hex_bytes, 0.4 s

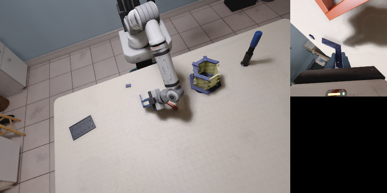R -158 884 486, -78 61 14, 24 50 -83, 19. Base. Camera 937, -15 85 51, 98 17 0

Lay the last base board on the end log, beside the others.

872723512722A5F7AAE5D800800800
